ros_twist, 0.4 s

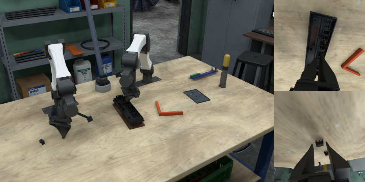R 342 -380 24, -11 -42 -90, 97 -25 0, 40. L 316 -9 81, 1 0 -100, 16 99 0, 6. Camera 1456 -687 853, -74 48 -48, 54 84 0

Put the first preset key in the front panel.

right_twist: {linear: {x: 0.002, y: -0.001, z: 0.000}, angular: {x: -0.01, y: -0.02, z: 0.00}}
right_gripper: {position: 0.019}
left_twist: {linear: {x: 0.000, y: 0.000, z: 0.000}, angular: {x: 0.00, y: 0.00, z: 0.00}}
left_gripper: {position: 0.006}
